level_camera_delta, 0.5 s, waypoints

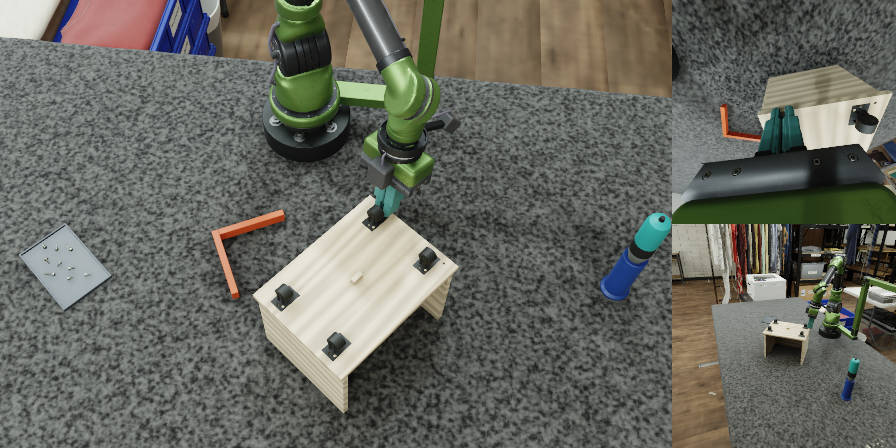R 67 921 609, -10 99 -10, 71 0 -71, 6. Camera 1108, -1 85 53, 100 1 0

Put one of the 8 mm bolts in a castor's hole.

R500500501500500499494
